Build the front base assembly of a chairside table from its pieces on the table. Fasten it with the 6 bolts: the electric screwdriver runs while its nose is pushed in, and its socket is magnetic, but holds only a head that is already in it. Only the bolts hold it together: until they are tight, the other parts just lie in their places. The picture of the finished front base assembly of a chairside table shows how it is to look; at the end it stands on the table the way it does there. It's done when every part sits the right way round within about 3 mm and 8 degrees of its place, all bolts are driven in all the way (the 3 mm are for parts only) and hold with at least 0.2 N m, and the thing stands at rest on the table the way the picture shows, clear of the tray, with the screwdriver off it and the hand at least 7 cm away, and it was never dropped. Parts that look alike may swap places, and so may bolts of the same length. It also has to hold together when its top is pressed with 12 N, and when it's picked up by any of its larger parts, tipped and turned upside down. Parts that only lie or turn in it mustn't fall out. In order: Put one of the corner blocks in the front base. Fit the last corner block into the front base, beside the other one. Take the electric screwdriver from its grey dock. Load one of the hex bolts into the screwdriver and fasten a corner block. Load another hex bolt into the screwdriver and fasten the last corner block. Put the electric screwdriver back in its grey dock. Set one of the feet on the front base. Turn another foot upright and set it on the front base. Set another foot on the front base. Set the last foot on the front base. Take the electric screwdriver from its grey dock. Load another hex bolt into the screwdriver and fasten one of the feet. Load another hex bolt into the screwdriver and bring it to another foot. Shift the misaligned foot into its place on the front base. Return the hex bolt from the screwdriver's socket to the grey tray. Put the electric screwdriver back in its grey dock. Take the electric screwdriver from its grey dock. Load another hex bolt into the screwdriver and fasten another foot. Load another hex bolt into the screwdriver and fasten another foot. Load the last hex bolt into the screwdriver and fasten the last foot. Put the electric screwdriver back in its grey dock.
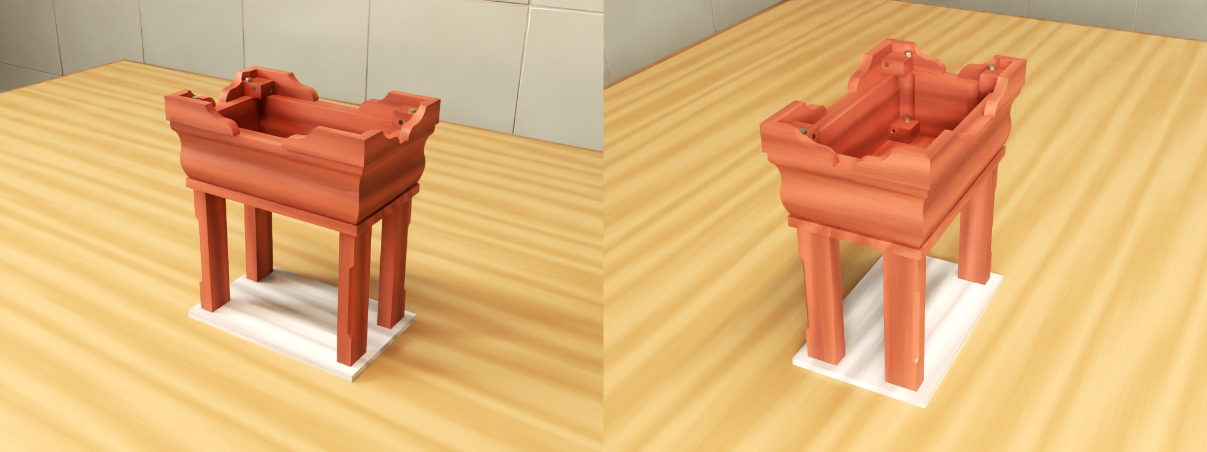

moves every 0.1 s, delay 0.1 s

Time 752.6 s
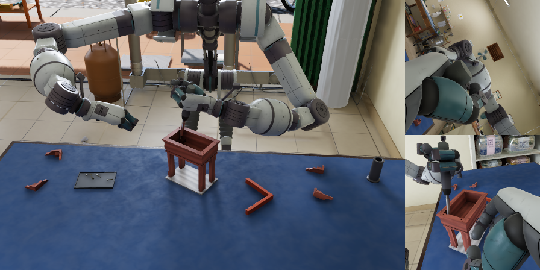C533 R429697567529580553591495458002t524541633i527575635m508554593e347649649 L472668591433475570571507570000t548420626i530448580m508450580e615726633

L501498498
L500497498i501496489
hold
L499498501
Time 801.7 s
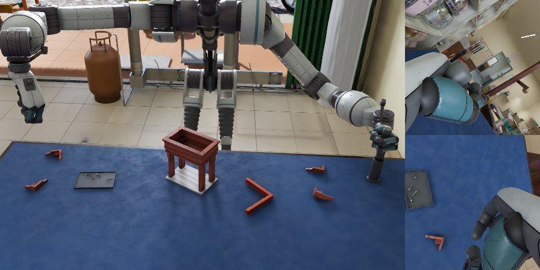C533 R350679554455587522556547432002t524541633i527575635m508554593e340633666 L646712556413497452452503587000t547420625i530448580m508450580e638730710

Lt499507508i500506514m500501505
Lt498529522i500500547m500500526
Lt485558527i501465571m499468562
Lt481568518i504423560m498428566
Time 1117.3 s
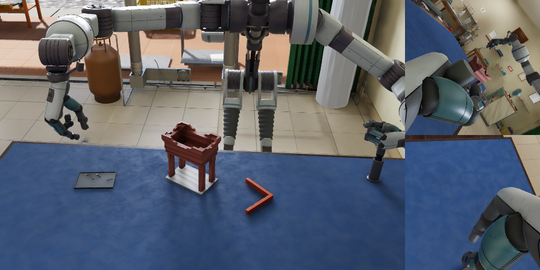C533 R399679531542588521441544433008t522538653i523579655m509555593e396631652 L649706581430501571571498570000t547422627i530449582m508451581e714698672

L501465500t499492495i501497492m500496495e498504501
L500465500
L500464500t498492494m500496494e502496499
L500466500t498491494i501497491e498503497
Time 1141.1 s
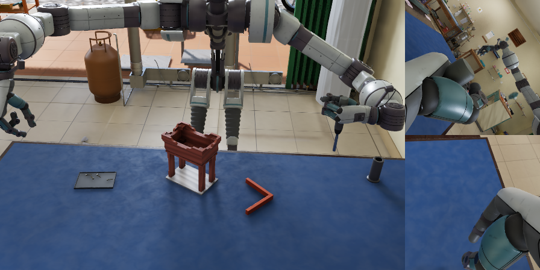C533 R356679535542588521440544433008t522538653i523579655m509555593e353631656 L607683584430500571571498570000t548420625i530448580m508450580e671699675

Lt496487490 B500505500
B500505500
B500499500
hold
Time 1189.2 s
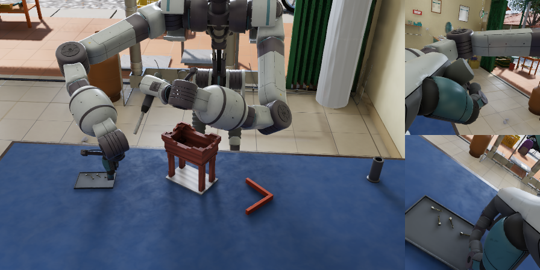C533 R410753564491599496490503599000t524552633i528564635m509556581e373662630 L454679596494567574593531479000t548420626i530448580m508450580e566707596

hold
hold
hold
Lm500497494
hold
hold
hold
Lm501497495
hold
hold
hold
hold
hold
Lm500497494
hold
hold
Lm499497495
Li502496488
hold
hold
hold
hold
Lt497490493i501495489
hold
Lm500497495
Lt496490493
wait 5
Lm501497494
hold
hold
hold
Li501495489
Lm500497494
hold
hold
Lm499497495
hold
hold
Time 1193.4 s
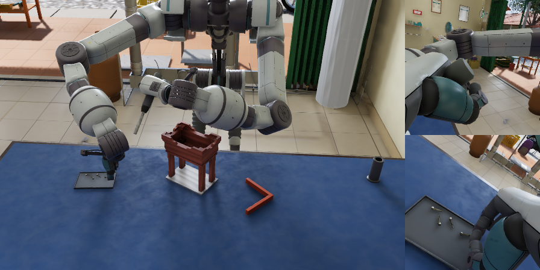C533 R410753564491599496490503599000t524552633i528564635m509556581e373662630 L454679596494567574593531479000t548420626i530448580m507450580e566707596

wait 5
Li500495489
Lm500497495
hold
hold
Li501495489m501497495
hold
hold
hold
Li501495489
hold
hold
Lm500497494
Li502495489
hold
hold
hold
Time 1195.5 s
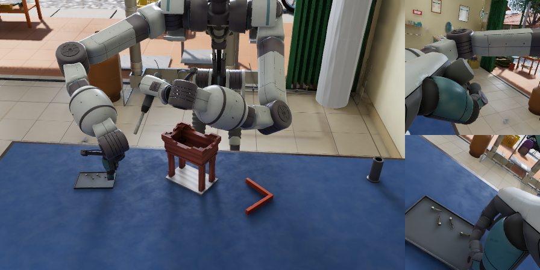C533 R410753564491599496490503599000t524552633i528564635m509556581e373662630 L454679596494567574593531479000t548420625i530448580m508450580e566707596

hold
Lm499497495
Li501495489
hold
hold
hold
hold
hold
hold
Lm500497494
Lt496490492
hold
hold
hold
Lm501497495
hold
Li501495489
Lt496490493
hold
Lm500497495
hold
hold
Lm499497494
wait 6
Lm500497495
hold
hold
hold
hold
Lm501497495
hold
hold
hold
hold
Lm500498495
hold
hold
hold
Lm499497494
hold
Lt496491493
hold
hold
hold
hold
Lm500497495
hold
hold
hold
hold
Lm501497495
hold
hold
hold
hold
Lm500497495
hold
Lt496491494
hold
Lm499498495
hold
hold
hold
hold
Lt496490493
hold
hold
Lm500497494
hold
hold
hold
Lm501497495
hold
hold
hold
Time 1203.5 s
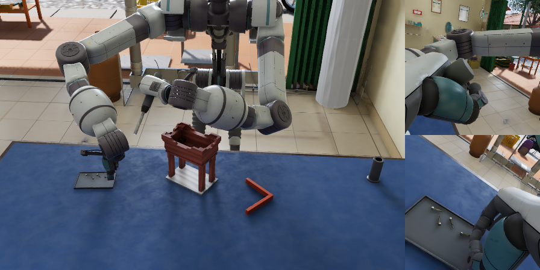C533 R410753564491599496490503599000t524552633i528564635m509556581e373662630 L454679596494567574593531479000t548420626i530448580m508450581e566707596

hold
hold
Lm500497495
Li501495490
hold
Lm499498494
hold
hold
hold
Lm500497495
hold
hold
Li501495489
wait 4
Lm501497495
hold
hold
Lt496491493
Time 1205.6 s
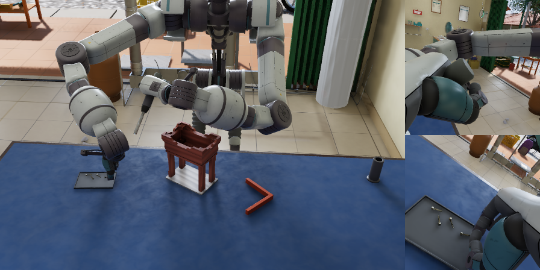C533 R410753564491599496490503599000t524552633i528564635m509556581e373662630 L454679596494567574593531479000t548420626i530448580m508450580e566707596

hold
Lm500497495
hold
hold
hold
hold
Lm499497495
hold
hold
hold
hold
hold
Lm500498495
hold
hold
Lm501498494
hold
hold
hold
hold
Li502495489m500497495
hold
hold
hold
Li501495489
hold
hold
Lm499497495
hold
hold
hold
hold
hold
Lm500498495
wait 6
Li501495489m501498495
hold
hold
hold
hold
Lm500498494
hold
hold
hold
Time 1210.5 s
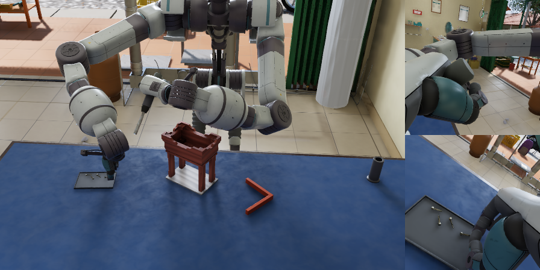C533 R410753564491599496490503599000t524552633i528564635m509556581e373662630 L454679596494567574593531479000t548420626i530448580m507450580e566707596

hold
Lm499497495
hold
hold
hold
hold
hold
Lm500497495
hold
hold
hold
hold
hold
Lm501498495
hold
hold
hold
hold
hold
Lm500497495
hold
hold
Lm499498495
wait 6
Lm500498494
hold
hold
hold
hold
Lm501497495
hold
hold
hold
hold
Lm500497495
hold
hold
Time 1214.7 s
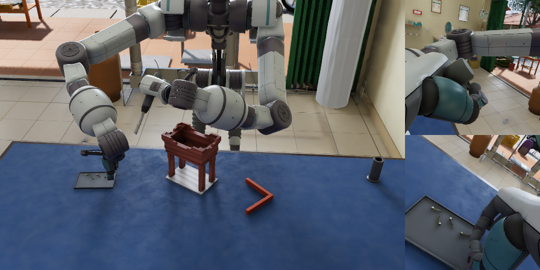C533 R410753564491599496490503599000t524552633i528564635m509556581e373662630 L454679596494567574593531479000t548420626i530448580m508450580e566707596

hold
hold
Lm499498495
hold
hold
hold
hold
hold
hold
Lm500498495
hold
hold
hold
Lm501498494
hold
hold
hold
Lm500497495
hold
hold
hold
hold
hold
hold
hold
Lm499497495
hold
hold
hold
Lm500498495
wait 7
Lm501498495
hold
hold
hold
hold
hold
Lm500498494
hold
Lt496492494
hold
hold
Lm499498495
hold
Li501496488
hold
hold
hold
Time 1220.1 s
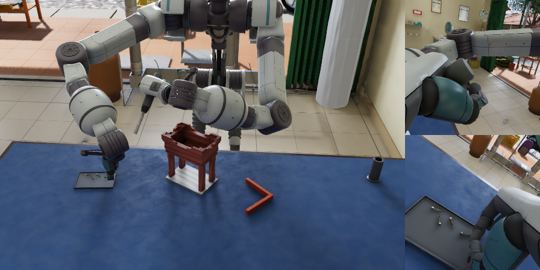C533 R410753564491599496490503599000t524552633i528564635m509556581e373662630 L454679596494567574593531479000t548420625i530448580m508450580e566707596

Lm500497495
hold
Lt496491493i501495489
hold
hold
Lm501498495
Lt496491494
hold
hold
hold
hold
Lm500497495
hold
hold
hold
hold
Lm499498495
hold
hold
hold
hold
hold
Lm500498495
hold
hold
hold
hold
Lm501498495
Lt496490493
hold
hold
hold
Lm500498495
hold
hold
hold
hold
hold
Lm499498495
hold
hold
hold
Lm500498495
Li501495490
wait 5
Lm501498495
hold
Li502495489
hold
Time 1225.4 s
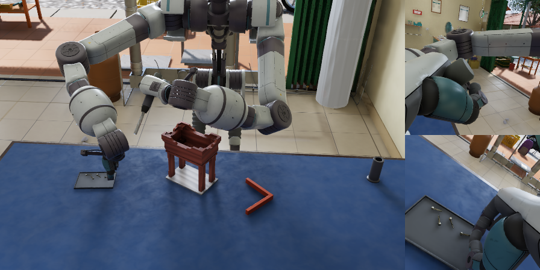C533 R410753564491599496490503599000t524552633i528564635m509556581e373662630 L454679596494567574593531479000t548420626i530448580m508450581e566707596

Lm500498495
hold
hold
hold
Li501495489
hold
Lm499498495
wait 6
Lm500498495
hold
hold
Li501495489
hold
hold
hold
Lm501498495
hold
hold
hold
hold
Lm500498494
hold
hold
hold
Lm499497495
hold
hold
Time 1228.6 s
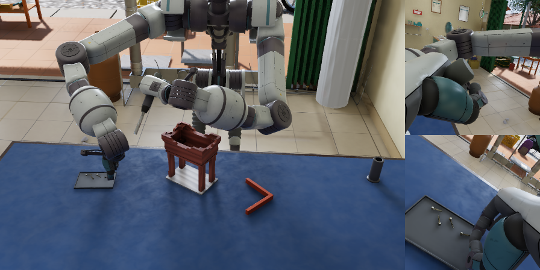C533 R410753564491599496490503599000t524552633i528564635m509556581e373662630 L454679596494567574593531479000t548420626i530448580m508450580e566707596

hold
hold
hold
Lm500498495
hold
hold
hold
hold
hold
Lm501498495
hold
hold
hold
hold
hold
Lm500498495
hold
hold
hold
Lm499497495
hold
Lt497491493
hold
Lm500498495
hold
hold
hold
hold
hold
hold
hold
Lt496491493
hold
Lm501498495
Lt496491494
hold
Lm500498495
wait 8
Lm499498495
hold
hold
hold
hold
Lm500498495
hold
hold
hold
hold
hold
hold
Lm501498495
hold
hold
hold
hold
Lm500498495
hold
hold
hold
Lm499498495
hold
hold
hold
hold
hold
Lm500498495
hold
hold
hold
hold
hold
Lm501498495
hold
hold
hold
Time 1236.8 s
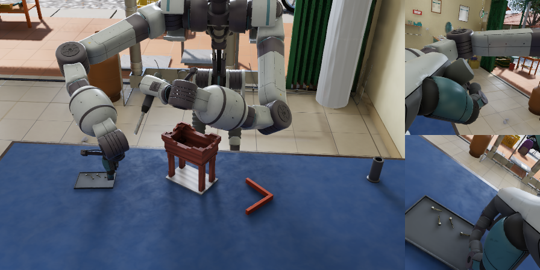C533 R410753564491599496490503599000t524552633i528564635m509556581e373662630 L454679596494567574593531479000t548420626i530448580m507450580e566707596

hold
hold
Lm500498494
hold
hold
Lm499498495
hold
hold
hold
Lm500498495
hold
hold
hold
hold
hold
hold
hold
hold
hold
hold
Lm501498495
hold
hold
Lm500498495
hold
hold
hold
Lt495491493
hold
hold
hold
hold
Lm499498496
hold
Lt496491493
hold
hold
Lm500498495
hold
hold
hold
hold
hold
hold
Lm501498495
hold
hold
Lm500498495
hold
hold
hold
hold
hold
hold
hold
Lt497491494
hold
Lm499498495
hold
hold
Lm500498495
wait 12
Lt496491493m501498495
hold
hold
Lm500498495
hold
hold
hold
hold
hold
hold
hold
Lm499498495
hold
hold
hold
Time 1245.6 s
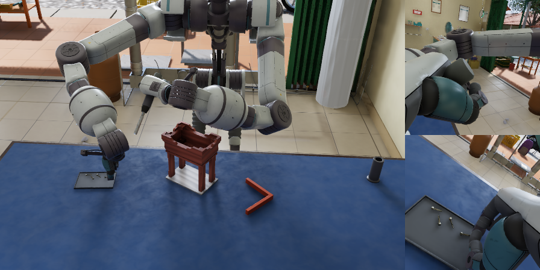C533 R410753564491599496490503599000t524552633i528564635m509556581e373662630 L454679596494567574593531479000t548420626i530448580m507450580e566707596

hold
hold
Lm500498495
hold
hold
hold
hold
Lm501498494
hold
hold
Lm500498495
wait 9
Lm499498495
hold
Lt496490493
Lm500498495
hold
hold
hold
hold
hold
hold
hold
hold
Lt496491493
hold
hold
Lm501498496
hold
hold
hold
Lm500498495
hold
hold
hold
hold
Lm499498495
hold
hold
hold
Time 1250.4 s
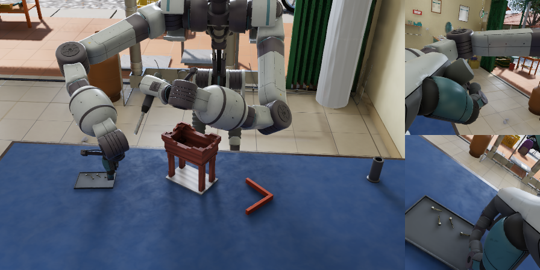C533 R410753564491599496490503599000t524552633i528564635m509556581e373662630 L454679596494567574593531479000t547420626i530448580m507450581e566707596

Lm500498495
hold
hold
hold
hold
hold
hold
hold
hold
hold
Lt495491494m501498495
hold
hold
Lm500498495
hold
hold
hold
hold
hold
Lt496490493
hold
Lm499498495
hold
hold
hold
Lm500498495
hold
hold
hold
hold
hold
hold
hold
Lm501498495
hold
hold
hold
hold
hold
Lm500498494
hold
hold
Lt497490492m499498495
hold
hold
Lm500498495
Lt496491493
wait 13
Lm501498495
hold
hold
hold
hold
Lm500498495
Lt496491494
hold
hold
Lm499497496
hold
hold
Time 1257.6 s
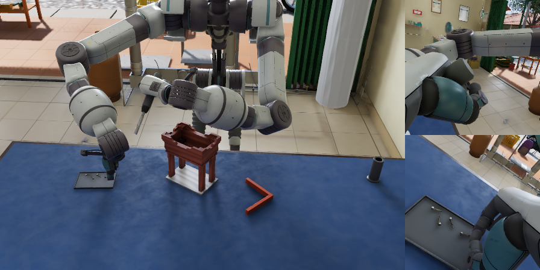C533 R410753564491599496490503599000t524552633i528564635m509556581e373662630 L454679596494567574593531479000t548420626i530448580m507450581e566707596

Lm500498495
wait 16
Lm501498495
hold
hold
Lm500499495
hold
hold
hold
hold
hold
hold
hold
Lm499498495
hold
hold
hold
hold
Lm500498495
hold
hold
hold
hold
hold
hold
hold
Lm501498495
R497498502498508500500t501505497i500496498m500499501
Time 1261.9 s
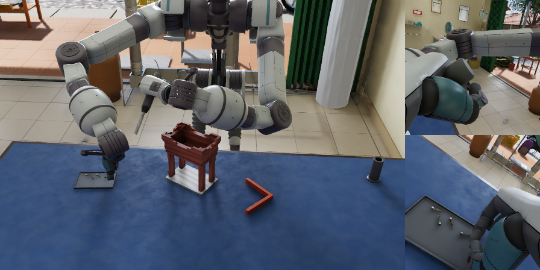C533 R410753564491599496490503599000t524552633i528564635m509556581e373662630 L454679596494567574593531479000t548420626i530448580m507450581e566707596

R491495504495521500500t501498499i500502500m500499506
R488493505494530500500t501491500i499509500m500500507 Lm500498495
R488493504494533500500t501490500i499510501m500500504e484496521
R490495503496534499500m500500507 Lt495491493
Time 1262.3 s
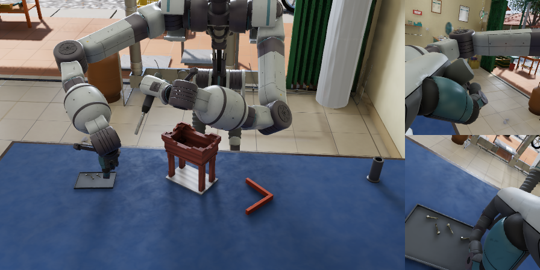C533 R407751565488599493520510598000t525547633i528570634m509555587e367662637 L454679596494567574593531479000t548420626i530448580m508450581e566707596

R491495503498534498500
R491497503500534497500
R490496503501534497500e487499519
R488498503503533496500 Lt496491493
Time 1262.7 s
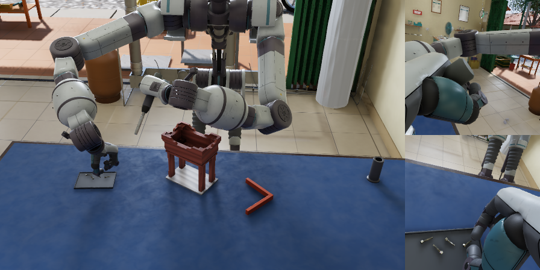C533 R403749566487599497563511577002t525542633i527574635m509554593e362662645 L454679595494567574593531479000t547420626i530448580m508450581e566707596

R486498504505533496500
R488504503504526496500 Lm499498495
R492512502502515497500
R496515502
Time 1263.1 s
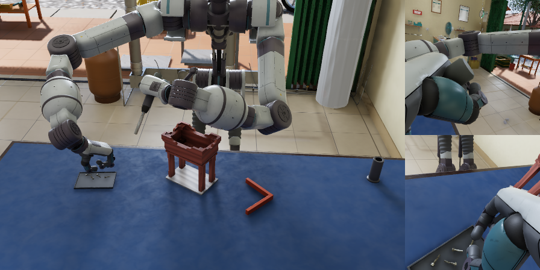C533 R398750568492599507588504547002t525542633i527574635m509554593e359663650 L454679596494567574593531479000t547420625i530448580m507450580e566707596

R499508500500502499500 Li502496489
R500501500
R500499500500500500500
Lm500498495
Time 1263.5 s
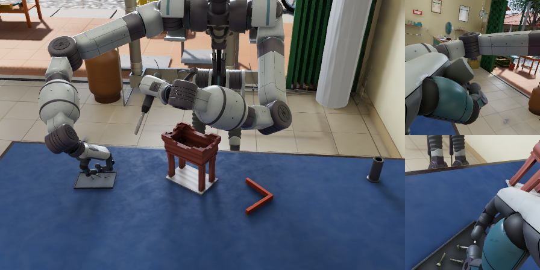C533 R398753568494600507590502544002t525542633i527574635m509554593e359664651 L454679595494567574593531479000t547420625i530448580m507450581e566707596

hold
hold
Li501495489
hold
Lm500497495
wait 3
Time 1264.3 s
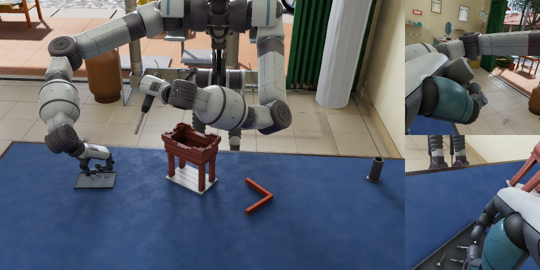C533 R397753568494600507590502544002t525542633i527574635m509554593e359664650 L454679596494567574593531479000t548420626i530448580m508450581e566707596

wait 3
Lt496491494
Lm501498495
hold
hold
Lm500498495
hold
R500500501
R499504503500499500500e499497500 Lt496491493
R498509505
R498512504500499501500
R499512502500499501500
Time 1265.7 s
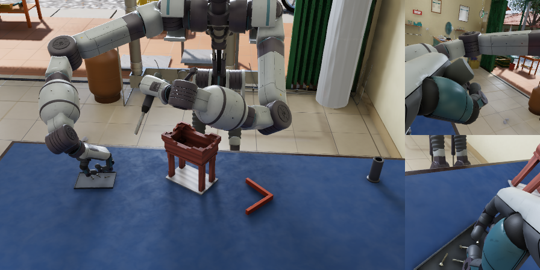C533 R397755570494600507589502545002t525542633i527574635m509554593e359664651 L454679596494567574593531479000t547420626i530448580m508450581e566707596

R500510500500499500500 Li501495489m499498495
R500507500
R498504499
R496502498
